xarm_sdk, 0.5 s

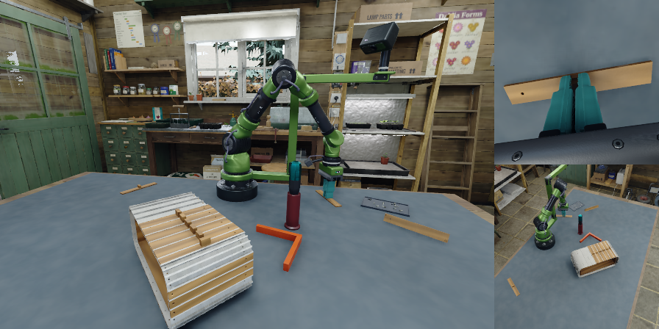R -18 364 17, 0 0 -100, -94 -35 0, 7. Camera 864 198 366, -95 -17 -26, -18 98 0
arm.set_servo_cartesian([-17.8, 364.0, 16.7, -180.0, 0.1, -69.3])
arm.set_gripper_position(62)

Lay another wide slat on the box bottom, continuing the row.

arm.set_servo_cartesian([-11.8, 362.2, 47.2, -179.9, -0.4, -70.4])
arm.set_gripper_position(0)
